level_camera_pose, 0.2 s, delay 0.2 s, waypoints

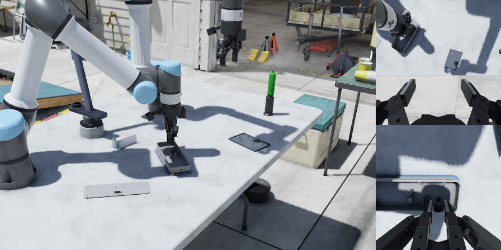R -49 691 1471, 1 100 0, -31 0 95, 20. L 161 398 1528, 0 100 0, 56 0 83, 85. Camera 758, 1 40 92, 100 -2 0
R488673618501600500469500595020 L540600632500600500556500583085

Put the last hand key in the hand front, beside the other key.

R488677618500600500468501595000
